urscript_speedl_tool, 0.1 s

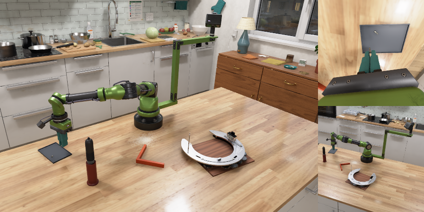R -429 686 1039, 0 100 0, -85 0 53, 6. Camera 747, 1 42 91, 100 -3 0

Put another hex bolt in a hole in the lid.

speedl(in_tool([-0.074, -0.076, 0.005, -0.09, 0.02, 0.91]), a=5)
rq_move(255)
